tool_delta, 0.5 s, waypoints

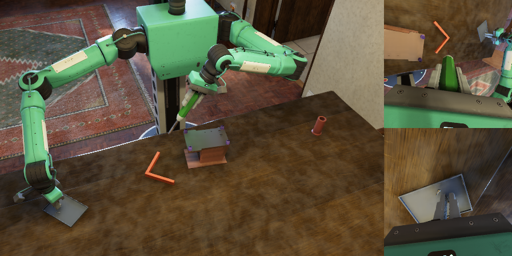R -503 1073 638, 0 100 1, -78 0 62, 6. L 7 746 870, -48 87 -13, -83 -50 -24, 29. Camera 1096, 2 71 71, 100 -2 0

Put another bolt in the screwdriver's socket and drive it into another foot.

R498500509500500500502 L500500499500500500472
